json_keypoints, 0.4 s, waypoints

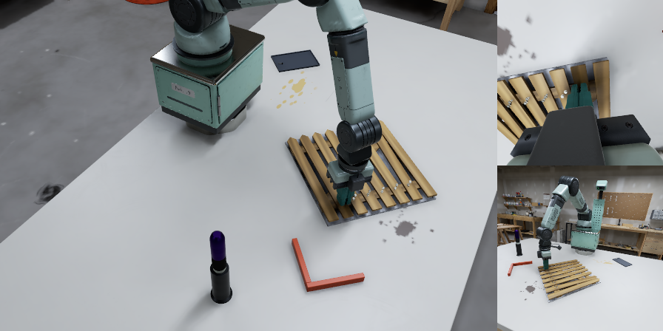R 484 -137 38, 0 1 -100, -67 -74 0, 5. Camera 680 -920 958, -36 59 -72, 85 52 0
{"arm": {"points": [484.0, -138.1, 158.1, 491.9, -128.1, 38.2, 475.2, -146.5, 38.1]}}

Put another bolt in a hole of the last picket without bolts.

{"arm": {"points": [484.0, -137.7, 159.2, 493.8, -125.8, 39.2, 473.2, -148.6, 39.2]}}
